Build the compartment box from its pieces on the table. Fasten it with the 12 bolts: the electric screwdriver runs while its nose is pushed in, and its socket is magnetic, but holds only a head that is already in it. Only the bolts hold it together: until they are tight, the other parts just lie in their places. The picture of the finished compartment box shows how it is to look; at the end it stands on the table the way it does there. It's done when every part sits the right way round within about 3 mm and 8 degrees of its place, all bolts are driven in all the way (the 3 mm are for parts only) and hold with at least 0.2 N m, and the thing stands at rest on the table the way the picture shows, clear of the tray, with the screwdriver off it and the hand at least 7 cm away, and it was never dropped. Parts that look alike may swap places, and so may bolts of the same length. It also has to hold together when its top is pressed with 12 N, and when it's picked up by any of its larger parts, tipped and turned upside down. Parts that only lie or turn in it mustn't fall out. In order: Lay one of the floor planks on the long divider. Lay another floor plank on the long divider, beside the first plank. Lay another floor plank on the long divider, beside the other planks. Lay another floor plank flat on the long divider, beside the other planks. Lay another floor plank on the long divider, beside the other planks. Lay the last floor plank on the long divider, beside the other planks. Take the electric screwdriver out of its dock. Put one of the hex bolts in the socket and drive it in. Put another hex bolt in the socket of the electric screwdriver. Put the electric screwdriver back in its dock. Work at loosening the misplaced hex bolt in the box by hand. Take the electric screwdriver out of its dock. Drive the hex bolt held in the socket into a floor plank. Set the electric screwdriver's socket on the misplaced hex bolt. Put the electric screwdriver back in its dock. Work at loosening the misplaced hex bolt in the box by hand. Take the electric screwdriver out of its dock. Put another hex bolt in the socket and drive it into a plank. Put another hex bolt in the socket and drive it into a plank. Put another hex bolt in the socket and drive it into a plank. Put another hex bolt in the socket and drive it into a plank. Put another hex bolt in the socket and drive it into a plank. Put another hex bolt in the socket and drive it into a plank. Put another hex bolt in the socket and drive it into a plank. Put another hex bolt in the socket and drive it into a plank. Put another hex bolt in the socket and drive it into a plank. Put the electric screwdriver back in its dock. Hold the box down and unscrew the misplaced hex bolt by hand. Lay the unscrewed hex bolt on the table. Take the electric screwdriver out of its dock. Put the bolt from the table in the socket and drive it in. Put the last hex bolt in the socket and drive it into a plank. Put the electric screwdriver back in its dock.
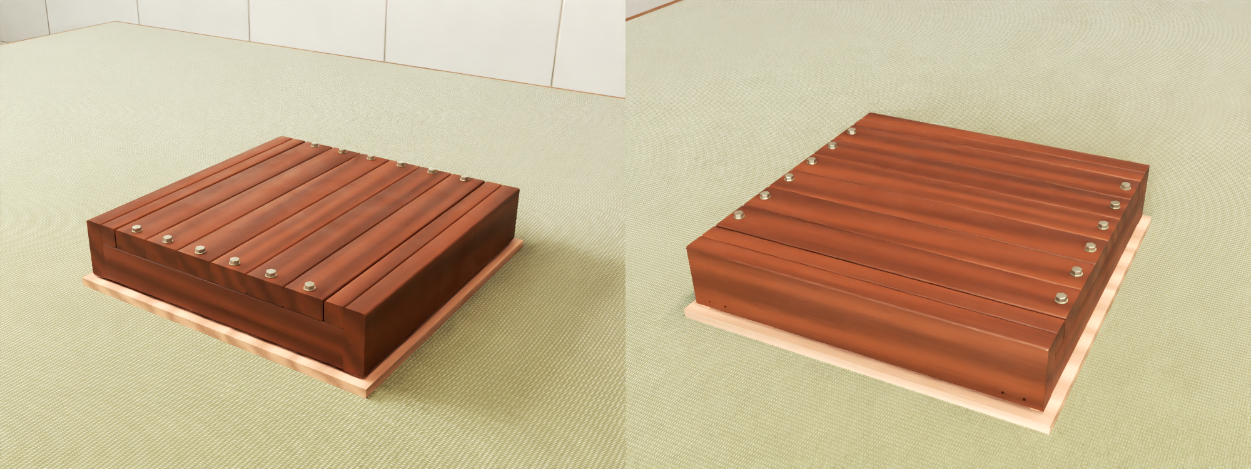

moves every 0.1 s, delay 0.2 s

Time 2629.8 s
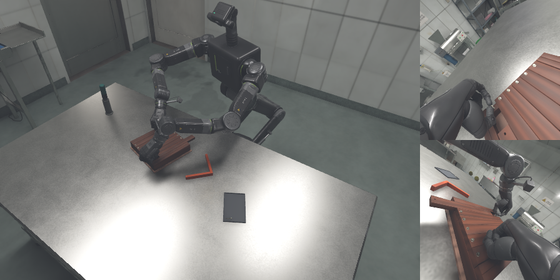C544 R433759532500593464496464407000t534568598i521543563m505540564r490538559l478537555e418716648 L426757479500600500586500551000t517462607i520446608m507455562r490457556l478458551e522724513

hold
L499500500500498500500
L499500501500493499500
L500500501499490499500
L499500501499488500500
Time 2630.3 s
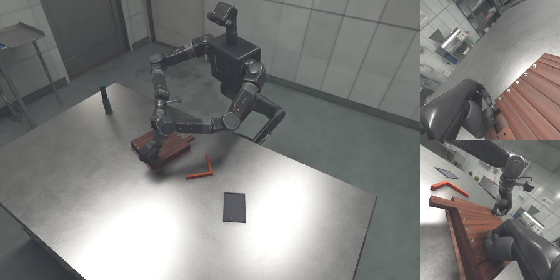C544 R433759532500593464496464407000t534568598i521543563m505540564r490538559l478537555e418716648 L426757479500600500585500553000t517462607i520447608m507455562r490457556l478458551e522724513

L499500501500490500500
L499500500500494500500
Lt504487493
hold
hold
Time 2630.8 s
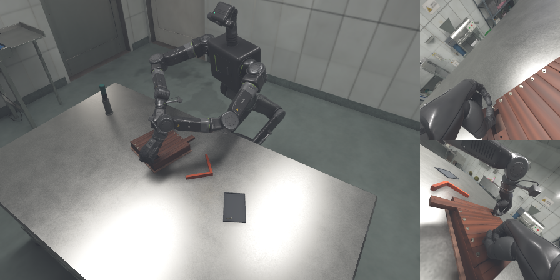C544 R433759532500593464496464407000t534568598i521543563m505540564r490538559l478537555e418716648 L427757479500600500576500565000t517462607i520447608m507455562r490457556l478458551e520724514

hold
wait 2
L499500501500497500500
L499500501500492500500
L499500501500489500500
L499500500500488500500
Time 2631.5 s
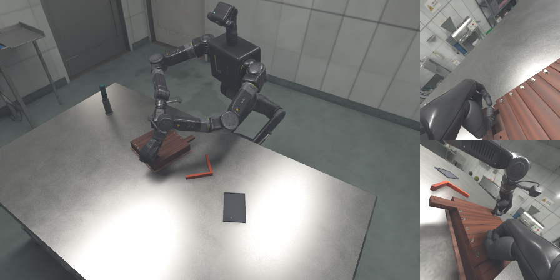C544 R433759532500593464495464407000t534568598i521543563m505540564r490538559l478537555e418716648 L427757479500600500574500567000t517462607i520447608m507455562r490457556l478458551e520724514

L499500500500491500500
hold
hold
hold
hold
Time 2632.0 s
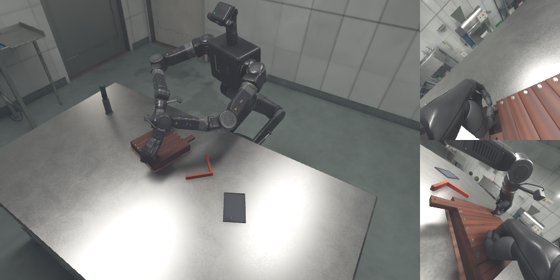C544 R433759532500593464495464407000t534568598i521543563m505540564r490538559l478537555e418716648 L427757479501600500564500577000t517462607i520447608m507455562r490457556l478458551e518724516

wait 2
Rt499489510 Lt503488493
Lt502494497i501506497
Lt500501500i500500501
Li500499500
Lt500502500i499498500
Lt500503500i500497499
Rt498488509 Lt500504500i500496500
Li500496500m500500501r500500501l500500501
